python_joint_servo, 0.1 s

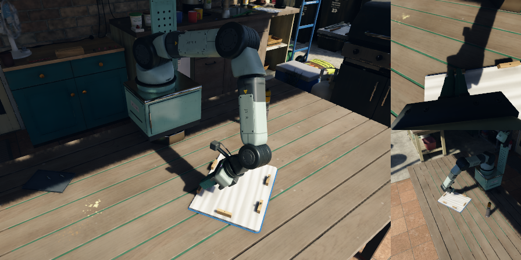R joints -19 70 -21 88 2 62 -31, 395 -69 41, -56 -35 -75, -54 84 2, 6. Camera 930 -479 697, -69 47 -55, 56 83 1
arm.servo_j([-0.326, 1.218, -0.369, 1.534, 0.040, 1.082, -0.537])
arm.gripper.move(0.006)

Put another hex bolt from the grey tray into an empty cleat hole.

arm.servo_j([-0.324, 1.224, -0.367, 1.530, 0.041, 1.079, -0.536])
arm.gripper.move(0.000)
